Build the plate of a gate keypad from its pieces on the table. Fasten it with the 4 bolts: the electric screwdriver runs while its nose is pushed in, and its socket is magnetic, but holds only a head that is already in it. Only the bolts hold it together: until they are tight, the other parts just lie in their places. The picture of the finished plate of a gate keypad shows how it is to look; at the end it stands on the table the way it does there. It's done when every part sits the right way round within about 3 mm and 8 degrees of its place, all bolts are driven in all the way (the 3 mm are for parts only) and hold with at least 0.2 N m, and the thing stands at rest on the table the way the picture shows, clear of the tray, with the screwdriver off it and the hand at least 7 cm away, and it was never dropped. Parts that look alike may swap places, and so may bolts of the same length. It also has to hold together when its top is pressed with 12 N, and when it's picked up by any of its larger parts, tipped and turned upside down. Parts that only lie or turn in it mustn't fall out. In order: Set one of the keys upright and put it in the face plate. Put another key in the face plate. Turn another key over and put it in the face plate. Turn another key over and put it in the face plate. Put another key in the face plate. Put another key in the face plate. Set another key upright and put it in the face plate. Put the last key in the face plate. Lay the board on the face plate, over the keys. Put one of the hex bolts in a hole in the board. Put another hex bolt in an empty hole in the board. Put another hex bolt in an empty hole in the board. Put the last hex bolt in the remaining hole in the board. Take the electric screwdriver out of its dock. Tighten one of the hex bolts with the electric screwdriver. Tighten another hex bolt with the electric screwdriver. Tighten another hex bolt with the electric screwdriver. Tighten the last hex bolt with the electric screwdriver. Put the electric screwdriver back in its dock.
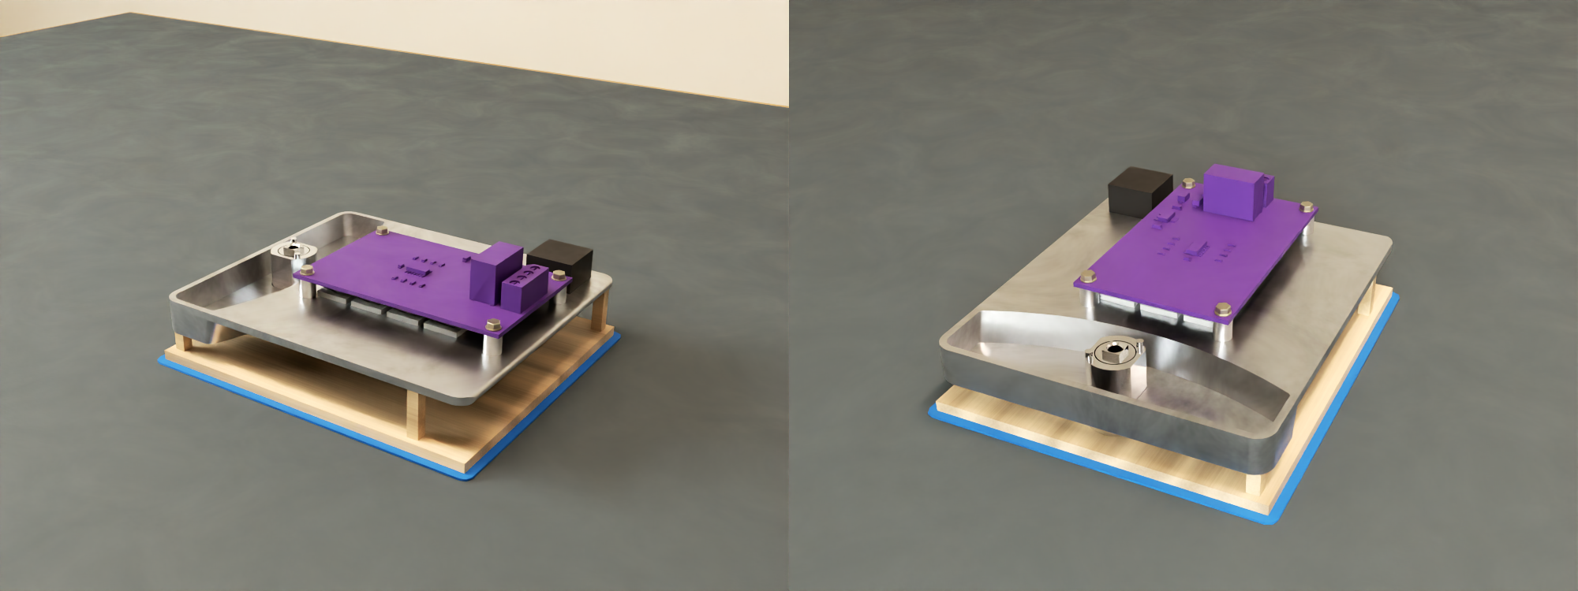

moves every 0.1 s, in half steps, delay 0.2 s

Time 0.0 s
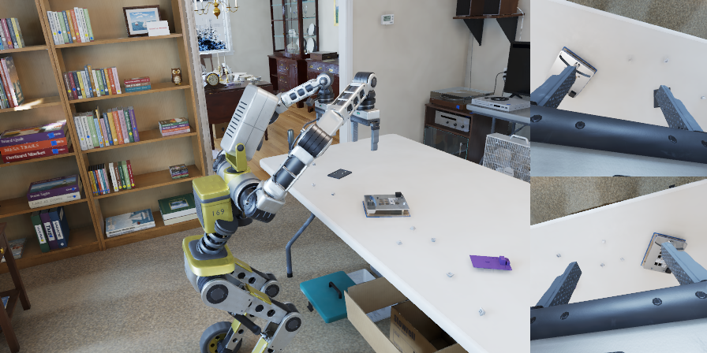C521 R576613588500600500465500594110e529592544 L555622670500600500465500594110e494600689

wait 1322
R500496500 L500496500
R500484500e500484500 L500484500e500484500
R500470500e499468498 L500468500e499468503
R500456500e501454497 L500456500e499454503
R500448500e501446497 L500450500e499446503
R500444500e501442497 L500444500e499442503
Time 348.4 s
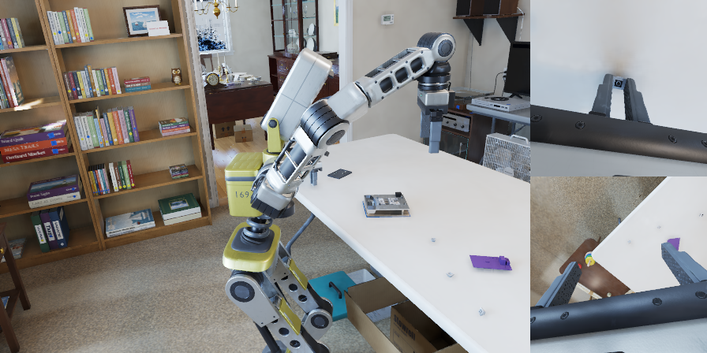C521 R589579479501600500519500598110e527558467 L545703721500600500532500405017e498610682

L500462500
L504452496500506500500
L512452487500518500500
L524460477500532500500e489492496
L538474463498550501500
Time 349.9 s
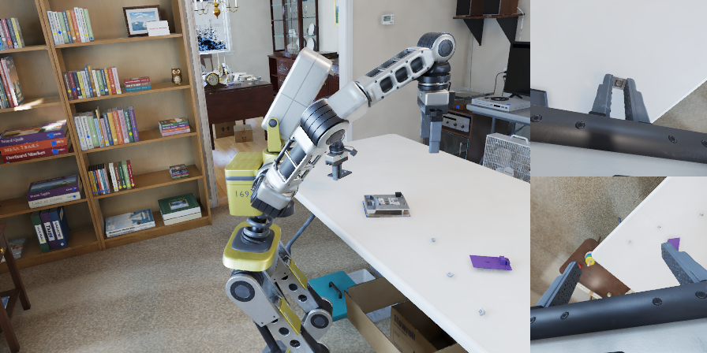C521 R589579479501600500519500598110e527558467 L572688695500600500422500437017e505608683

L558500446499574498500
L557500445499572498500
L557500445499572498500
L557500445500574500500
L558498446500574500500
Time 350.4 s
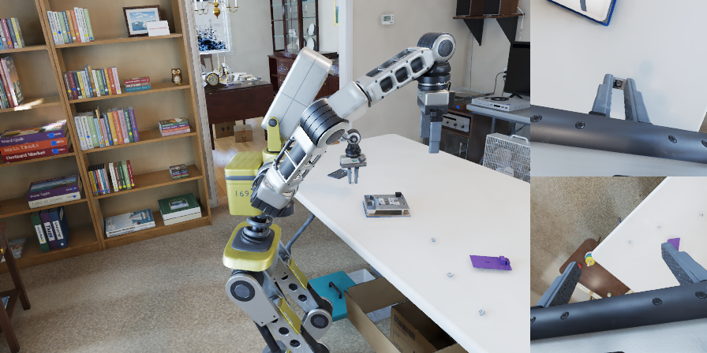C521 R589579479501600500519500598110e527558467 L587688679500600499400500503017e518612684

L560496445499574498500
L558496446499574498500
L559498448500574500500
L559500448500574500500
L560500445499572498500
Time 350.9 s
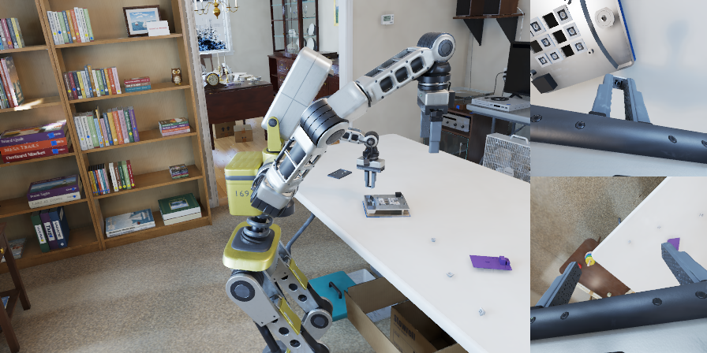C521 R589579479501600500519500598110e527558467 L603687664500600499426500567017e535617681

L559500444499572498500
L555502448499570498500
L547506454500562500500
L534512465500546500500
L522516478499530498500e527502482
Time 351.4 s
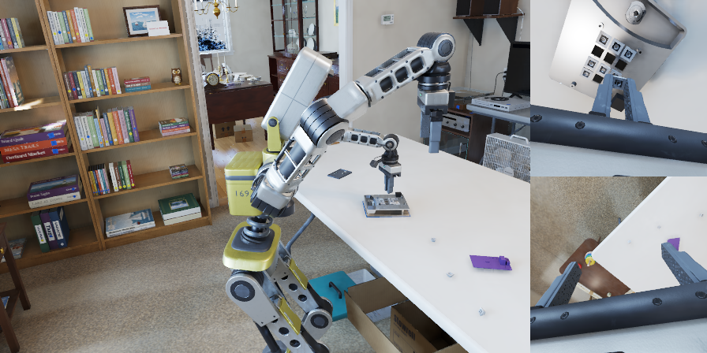C521 R589579479501600500519500598110e527558467 L619687649499600499486501599017e552622674

Re502504504 L511516490499514498500
L503510496
L499506498500502500500
hold
hold
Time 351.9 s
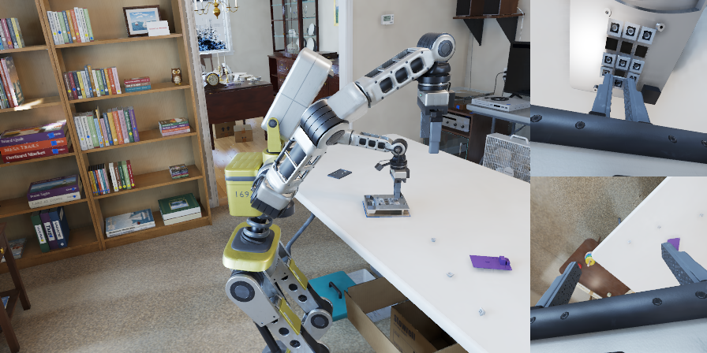C521 R589579479500600500519500598110e527558467 L624691644499600499511501599017e558624670

hold
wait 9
L500506500
L498514501
L499518503
L501518502
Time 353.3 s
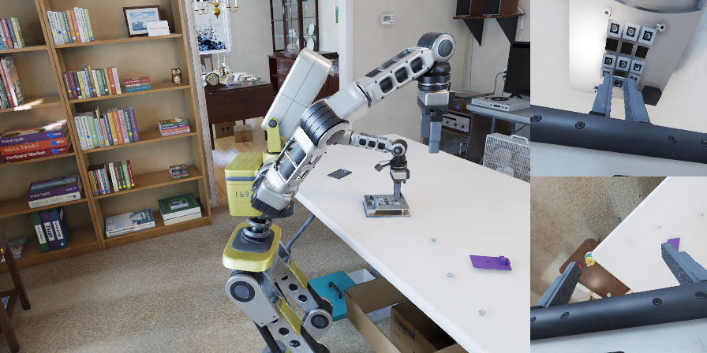C521 R589579479501600500519500598110e527558467 L624692644499600499512501599017e558624670

L500516500
L500510500
L500504500
hold
L500502500
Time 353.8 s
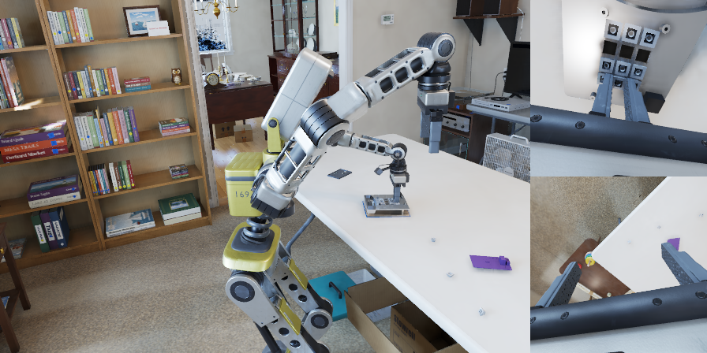C521 R589579479501600500519500598110e527558467 L624696644499600499512501599017e558626669

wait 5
L500502500501500502514
L500502500501500502504
hold
hold
hold
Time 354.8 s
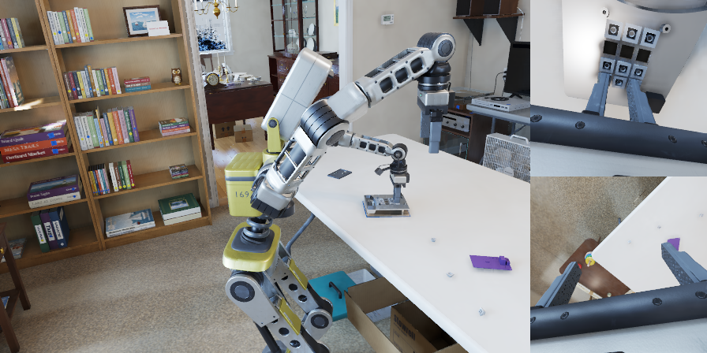C521 R589579479501600500519500598110e527558467 L624696644499600500512501599021e559626669

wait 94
L500494500
L500484500
L500468496500498500500
L501458488500494500500e501482502
L504460467500486500500
L508468445500476500509
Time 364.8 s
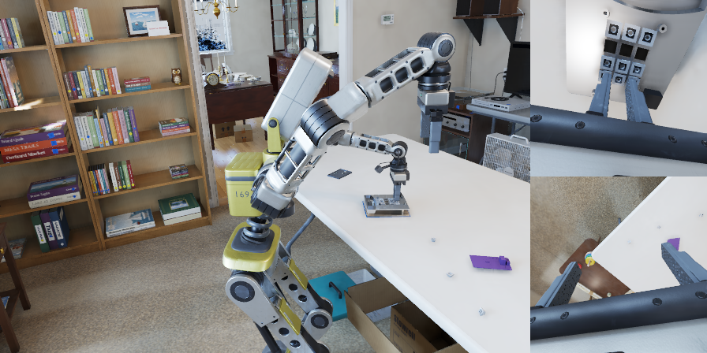C521 R589579479501600500519500598110e527558467 L624692644499600499511501599021e558625669

L513484419500466500500
L519500403500456500500
L521508395500452500500
L521510394500452500500
L521510394500452500500
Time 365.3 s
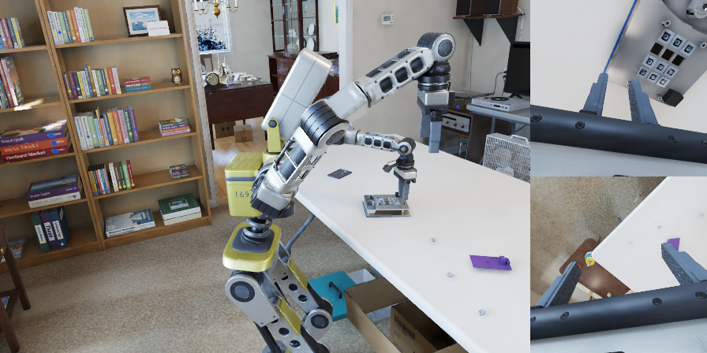C521 R589579479501600500519500598110e527558467 L627686627499600499485501599030e566624663

L521508395502450499500
L523508394502450499500
L522508393499452498500
L521512398499454498500
L517516409499458498500
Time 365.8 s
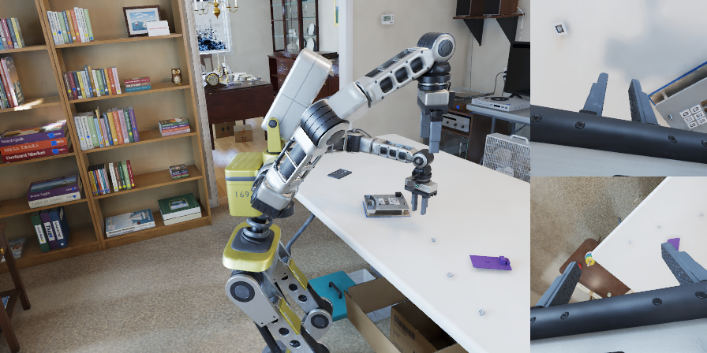C521 R589579479501600500519500598110e527558467 L633688597499600500442500581030e580627645

L513520431500468500500
L511524454500478500500
L506522477499488498500
L502518490
L501510497
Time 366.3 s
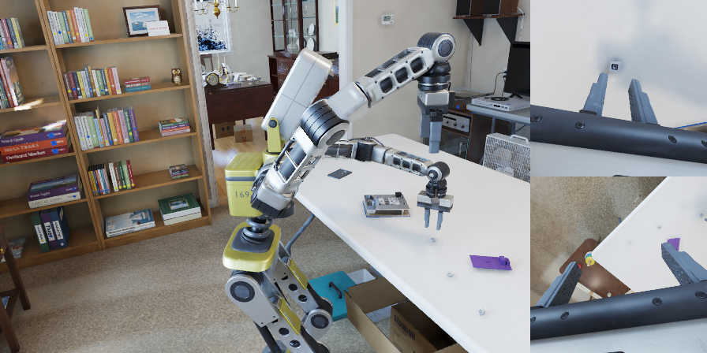C521 R589579479501600500519500598110e527558467 L637694575500600500417500556030e586631625

hold
L500500500500500500500
hold
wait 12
L500508500
L500518500500498500500
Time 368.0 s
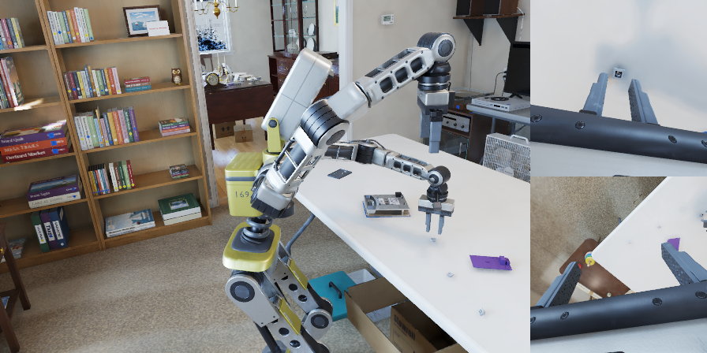C521 R589579479501600500519500598110e527558467 L637695574500600500417500556030e586632625

L498528501500496500500
L500530500500496500500
L500524500
L500516500
L500508500
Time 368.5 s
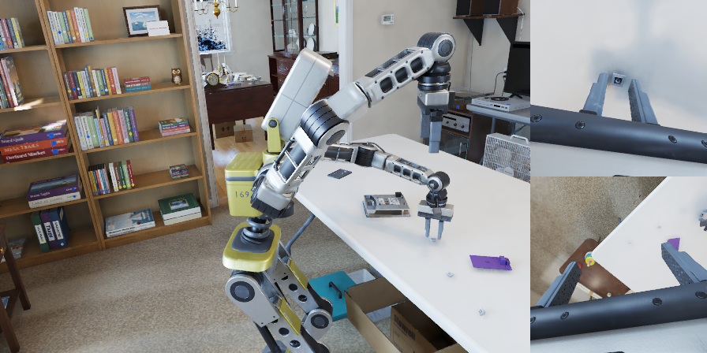C521 R589579479501600500519500598110e527558467 L637701574500600500415500553030e586634624

hold
hold
L500500500500498500484
hold
hold
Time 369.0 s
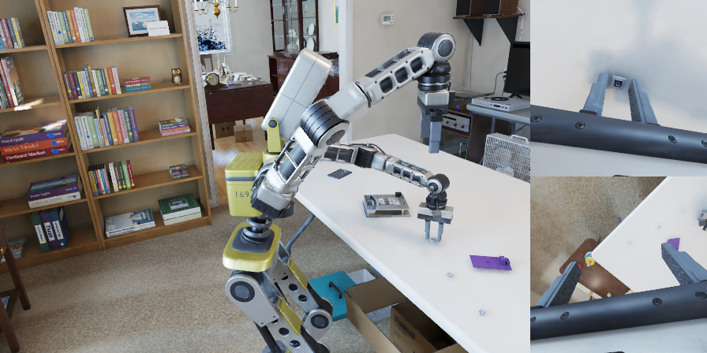C521 R589579479501600500519500598110e527558467 L637703574500600500415500553028e586635623

hold
L500500500500500500496
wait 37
L500492500
L500484500
L501468502
L500454504500502500500
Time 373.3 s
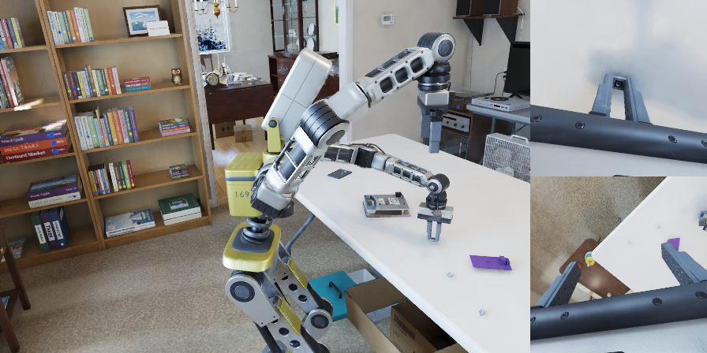C521 R589579479501600500519500598110e527558467 L637702574500600500415500553017e586635624

L494450519500508500500
L487454536500518500500
L477468561500530500500
L469482581501540502500
L464492594499546503500
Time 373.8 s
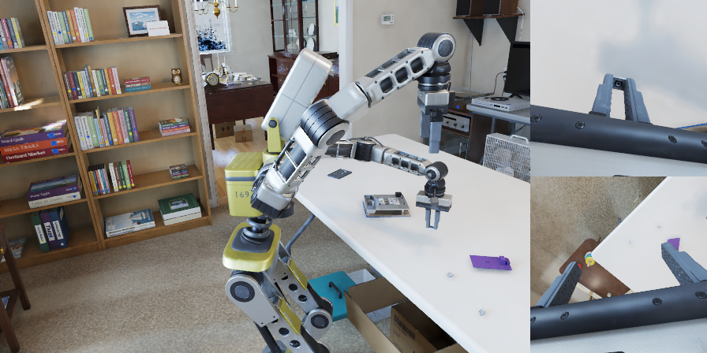C521 R589579479501600500519500598110e527558467 L636691579501600500419501559017e585630630

L463494601499548503500
L461494605500550500500
L460494603500550500500e442480581
L462496602500550500500
L466498602501550502500
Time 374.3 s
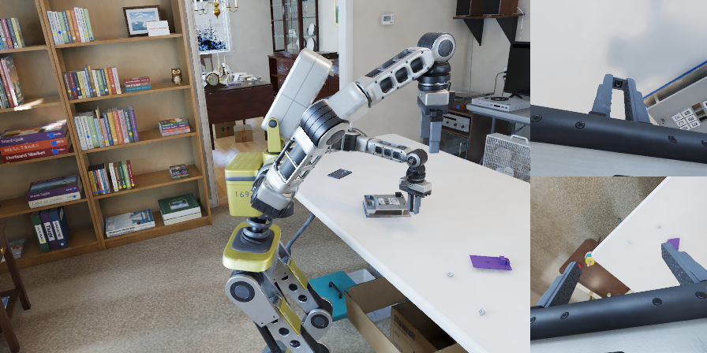C521 R589579479500600500519500598110e527558467 L627688604500600499451501587017e574627654

L467502599501550502500
L465504596500548500500
L470508578500540500500
L478512558500530500500
L488516535501518502500
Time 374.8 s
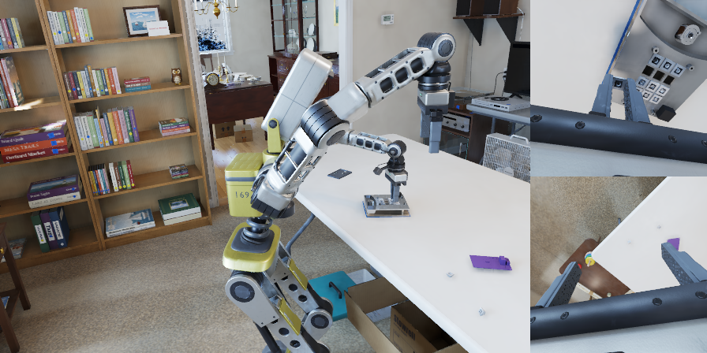C521 R589579479500600500519500598110e527558467 L617688632500600499496501600017e556623671

L497514517
L500510504502502499500
L500504500
hold
hold
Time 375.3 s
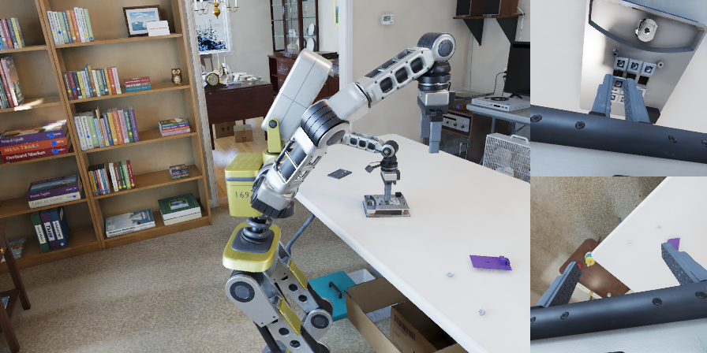C521 R589579479501600500519500598110e527558467 L614691641500600499511501599017e551622674

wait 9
L500504500
L500510500
L500516500
L500518500498500501500
L500516500
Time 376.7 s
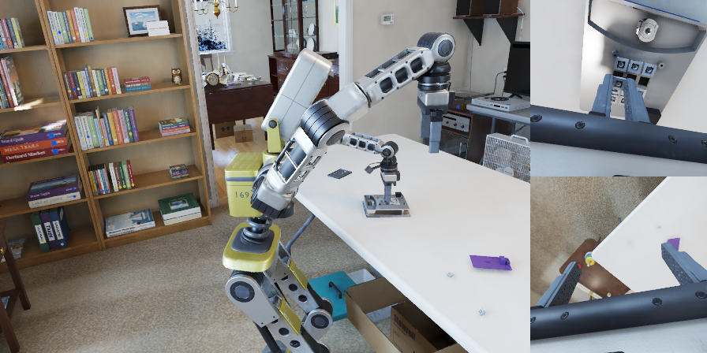C521 R589579479501600500519500598110e527558467 L614692641500600500511500599017e551623674

L500512500
L500508500
hold
hold
hold
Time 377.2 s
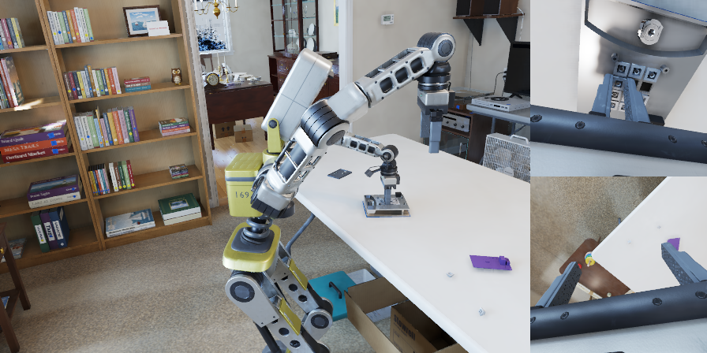C521 R589579479501600500519500598110e527558467 L614696641500600499511501599017e552624674

hold
hold
hold
hold
L498500501500500500514
L498500501500500500504
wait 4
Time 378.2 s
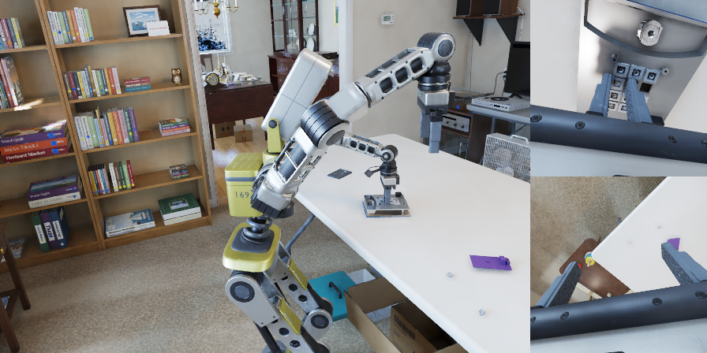C521 R589579479501600500519500598110e527558467 L614696641500600499511501599021e552624674

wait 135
L500494500
L498488501
L498476501
L500464500
L500458500
L500458500
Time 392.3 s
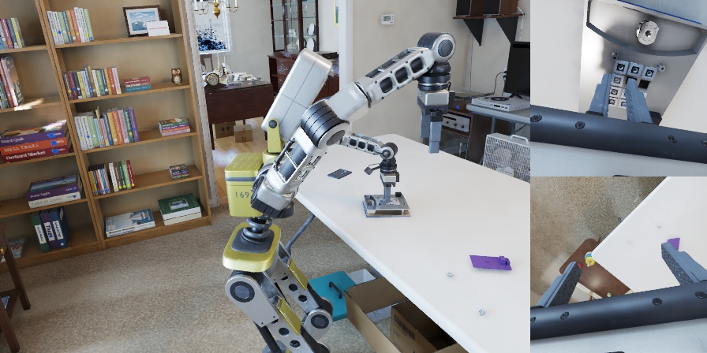C521 R589579479501600500519500598110e527558467 L613692641500600499511501599021e551623674

L500468500
L502480499
L500490500
hold
L500500500
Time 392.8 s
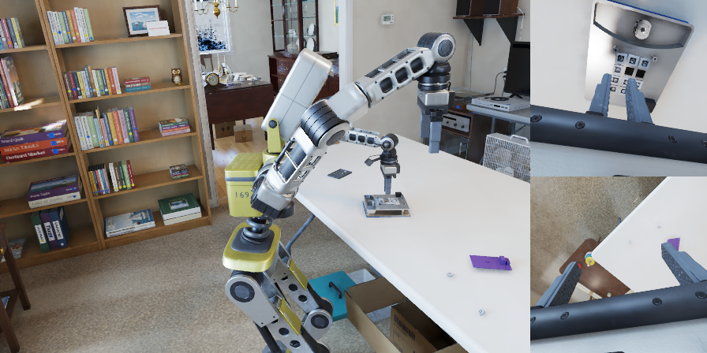C521 R589579479501600500519500598110e527558467 L613683641500600499511501599021e550621675

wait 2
B500500498
R498500496500502500500 L504500496500502500500 B500500492
R489500487500504500500 L510500484500504500500 B500500482
R481500476500506500500 L519500470500506500500 B500500471
R476500470500508500500 L521500462500508500500 B500500461
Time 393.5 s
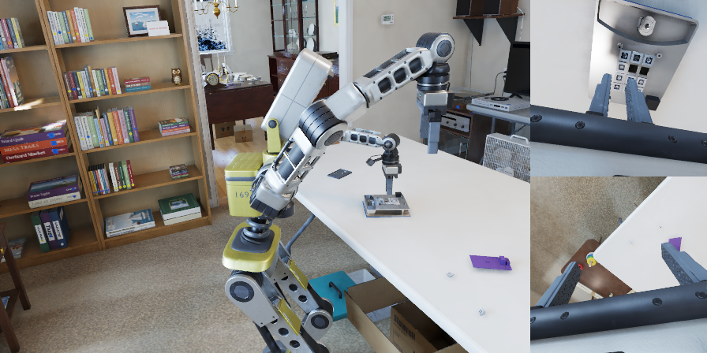C521 R588579477500600500521500598110e526558467 L615683638500600499514501599021e552621674

R475500472500508500500e471496479 L522500460500508500500e533498477 B500500452
R472500476500508500500 L521498461500508500500 B500500444
R471500479500508500500 L516498461500508500500 B500500436
R475500481500508500500e476500492 L512500465500508500500 B500500430
R477498485500506500500 L508500471499506498500 B500500426
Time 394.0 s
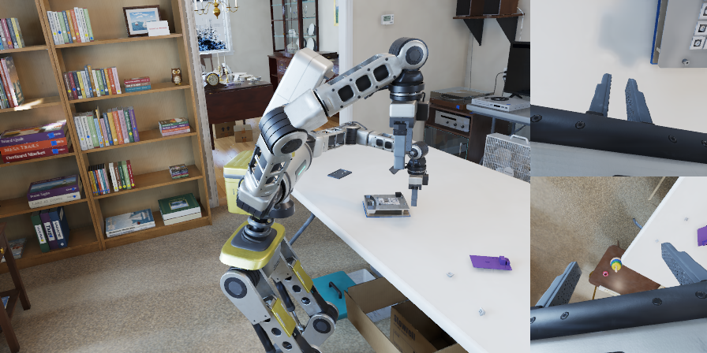C521 R564579456501600500545500589110e504558458 L632683604499600499538502592021e577621657

R481498489500504500500 L504500478499504498500 B500500424
R486500494500504500500 L502500481500504500500 B500500422
R492500497 L501500488 B500500422
B500500424
R501500502 L502500504 B500500427
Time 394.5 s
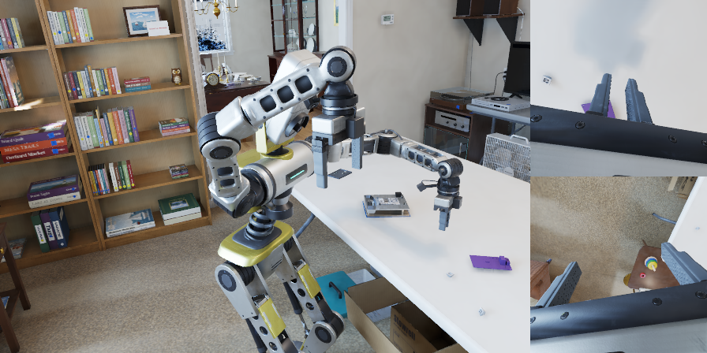C521 R526579437501600500572500569110e469558458 L639683555498600499567502574021e604623623

R508500503500498500500 L503500510 B500500432
R514500502500496500500 L502500517500496500500 B500500438
R521500503500496500500 L503500523500494500500 B500500445
R526500503500494500500 L507500528499494498500 B500500453
R528500502501494502500 L509500531499494498500 B500500462
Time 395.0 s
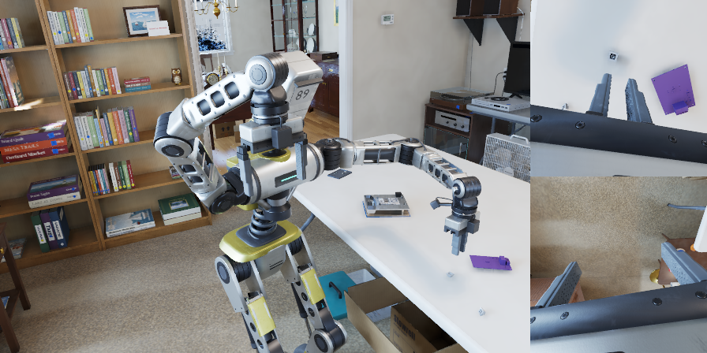C521 R496579433501600499587500550110e444558467 L634683519498600500583502556021e617622591

R531500500501492502500 L512500537500494500500 B500500472
R538500499500492500500 L512500541500492500500 B500500483
R540500500500492500500 L513502545500490500500 B501500493
R539500503500490500500 L513500545501490502500 B509500499
R531500500 L511500535501494502500 B522500501
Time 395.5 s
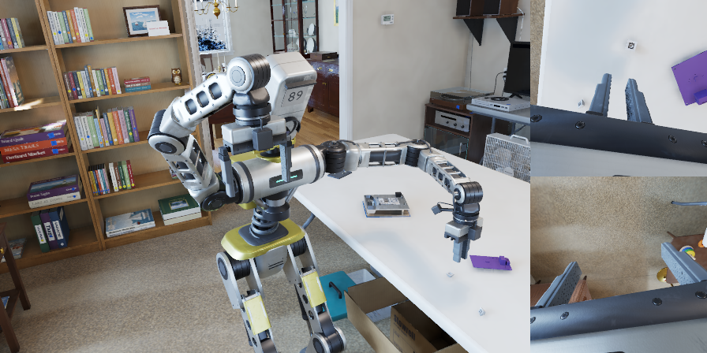C521 R491579432500600500589500546110e440558473 L632683513499600499585501552021e620621583

R520502495500496500500 L506502517500496500500 B531500500
R511504495 L504502504 B528500500
R503500501 L502500504 B515500500
R503496505 L501498511 B503500508
R514496506499496498500 L504498525500496500500 B498500523
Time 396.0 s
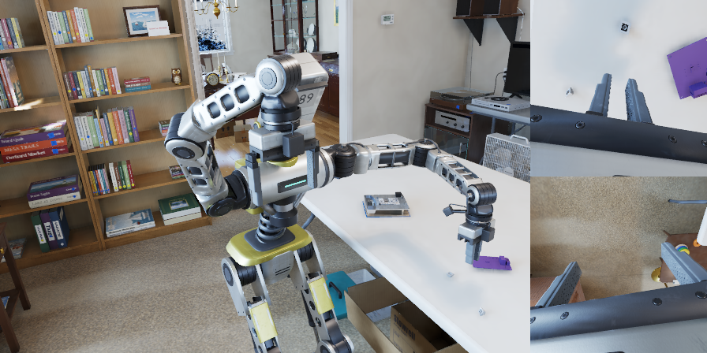C521 R503579422500600500587500550110e452558462 L641684509499600500583501556021e625620580

R538500505500490500500 L509500545500490500500 B498500540
R555502506499488503500 L512502559500488500500 B499500553
R554500509498488501500e550498511 L509500563500488500500 B500500562
R541500511499490498500 L504500552500490500500 B501500566
R524500508500494500500 L500500531 B501500565
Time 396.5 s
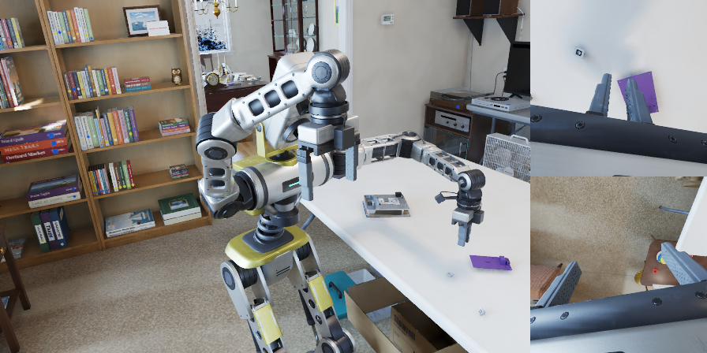C521 R528579426500600500575500567110e469558458 L645683539499600499569501572021e618619601

R508500503500498500500 B500500558
R491500496500502500500 L501500488500502500500 B500500547
R473500487500506500500 L504498467500506500500 B500500533
R460500478500510500500 L509498446500510500500 B500500517
R452500475501512497500 L511500436500512500500
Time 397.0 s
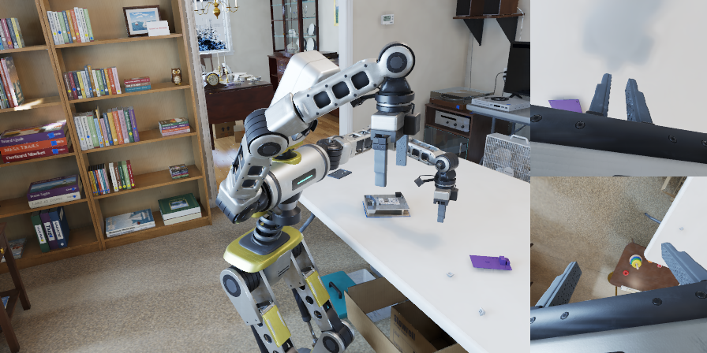C521 R556579437500600500556500583110e495558456 L643683575499600499550501586021e599618631

R453500477501512497500 L509500442500512500500
R468500485500508500500 L504500460500508500500
R486500494501504502500 L504500480
L503500492
L501500497500500500500
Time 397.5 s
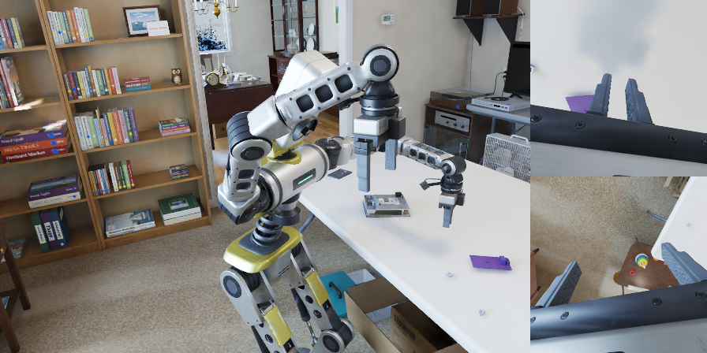C521 R547579433501600500562500578110e486558451 L644683564499600499557502582021e604621624

hold
R500500500
hold
L500500500
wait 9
L500496500
L499490498
L498484487501498497500
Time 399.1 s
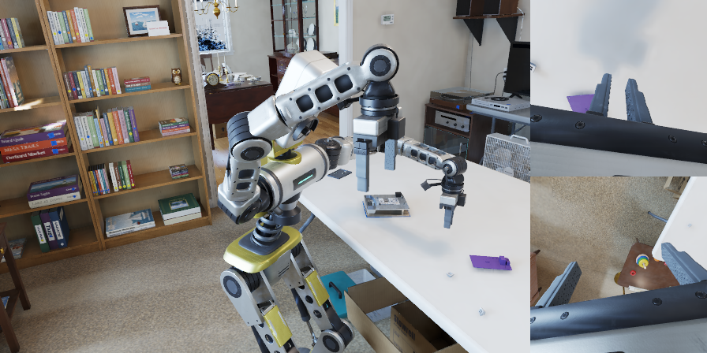C521 R547579432500600500563500578110e486558451 L644683563499600499557502582021e605621623

L497482472501494493500
L495486449498490487509
L492494426498486483500
L488504410499482480500
L487512402499480476500
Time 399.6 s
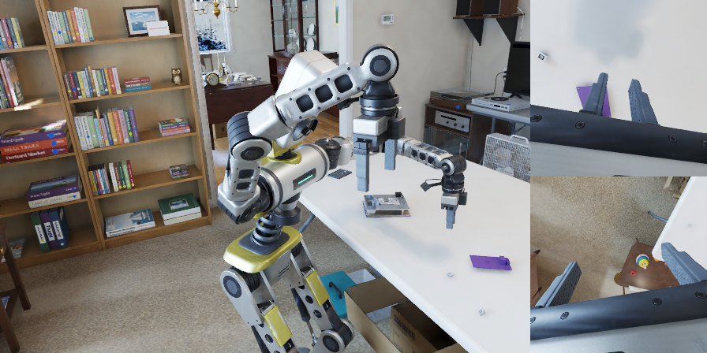C521 R547579433500600500563500578110e486558451 L643679555506600499552498585030e606621621

L484518401496478475500
L485516398495478476500
L487514397495480476500
L487514399494480474500
L487516399492480475500
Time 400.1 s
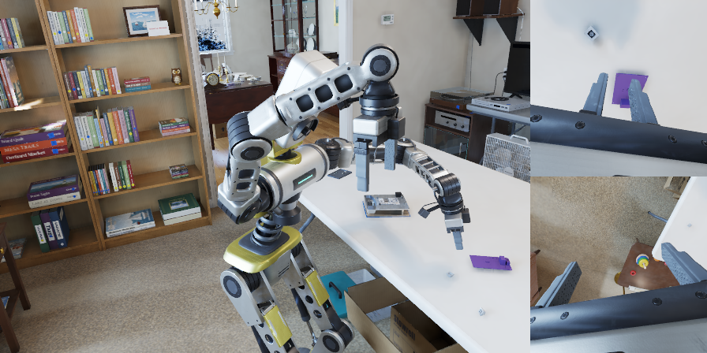C521 R547579433500600500563500578110e486558451 L640683527528596499533491594030e614626602

L486516395492480475500
L486516395492480475500
L487512394489482474500
L488512401488484477500
L489516407489486479500
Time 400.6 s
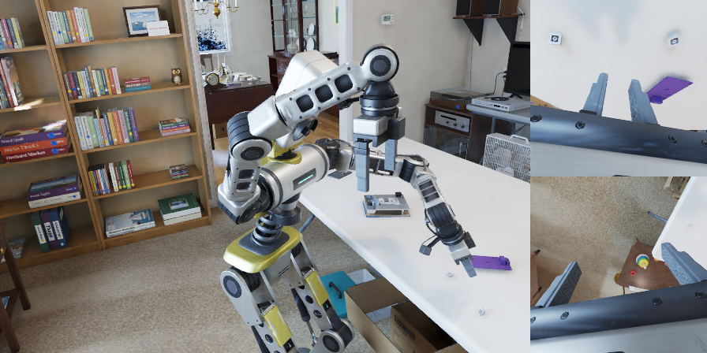C521 R547579432500600500563500578110e486558451 L636687499550587500512492599030e615632573

L493522423490488480500
L495526445493492486500
L498526470496496493500
L501520488498498496500
L501514497
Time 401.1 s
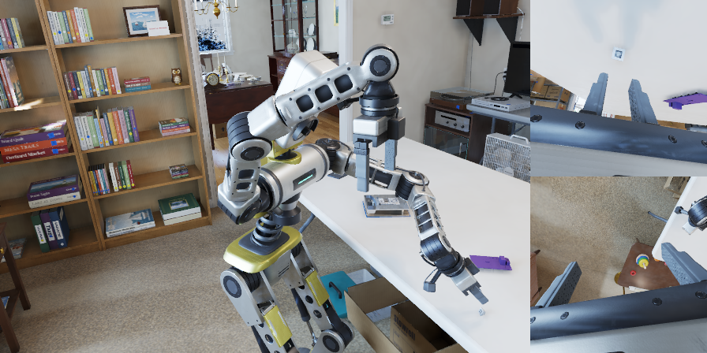C521 R547579432500600500563500578110e486558451 L633693478564577500500499600030e606637549

hold
hold
hold
L500500500
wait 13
L500504500
L498516501500504500500
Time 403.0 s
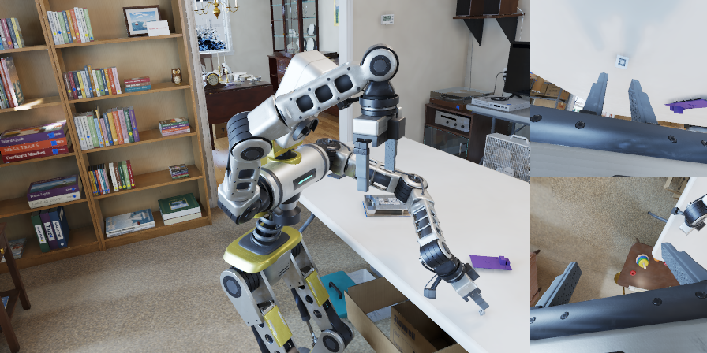C521 R547579432500600500563500578110e486558451 L633695477564576500500500600030e605638547

L498526501500506500500
L498532501500506500500
L497528499500504500500
L497520499
L500510500
